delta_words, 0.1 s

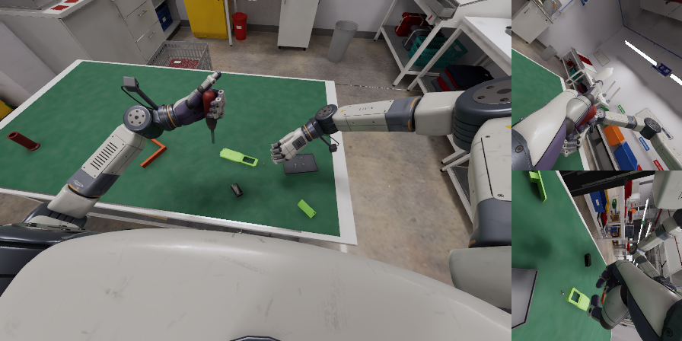R 75 541 389, -58 73 36, -54 -2 -84, 6, tips 18 32 106, 18 62 108, 7 43 74, -10 40 66, -21 39 60. L -70 294 357, 93 -6 -36, -36 2 -93, 0, tips 65 -96 79, 21 -40 81, 5 -35 75, -11 -29 65, -28 -42 74. Base. Head 9 60. Camera 655, 0 87 50, 100 0 0

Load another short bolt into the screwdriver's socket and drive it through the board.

R left 8 down 15 away 5 tipnear 6 cw 4 tipright 6 open 1t500500500i500500500m500500499r500501499l500500500 L left 45 up 4 ccw 1 tipleft 2t500500501i501500496m500499495r500499496l500500499 B500500500 E499500
